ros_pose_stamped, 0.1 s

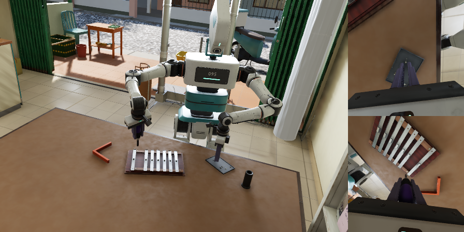R 464 -397 922, -39 -3 -92, 53 -82 -20, 30. L 431 61 790, 0 0 -100, -95 30 0, 13. Base. Camera 1704 -251 1703, -89 3 -46, -2 100 9
right_pose: {position: {x: 0.4642, y: -0.3972, z: 0.9222}, orientation: {x: -0.935, y: -0.294, z: 0.194, w: 0.045}}
right_gripper: {position: 0.0304}
left_pose: {position: {x: 0.4315, y: 0.0606, z: 0.7899}, orientation: {x: -0.593, y: 0.806, z: -0.002, w: 0.000}}
left_gripper: {position: 0.0126}
base: {forward: 0.0000, left: 0.0000, turn_left: 0.000}

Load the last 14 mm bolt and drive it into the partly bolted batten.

right_pose: {position: {x: 0.4643, y: -0.3970, z: 0.9231}, orientation: {x: -0.935, y: -0.294, z: 0.193, w: 0.044}}
right_gripper: {position: 0.0208}
left_pose: {position: {x: 0.4313, y: 0.0609, z: 0.7898}, orientation: {x: -0.593, y: 0.805, z: -0.001, w: 0.000}}
left_gripper: {position: 0.0096}
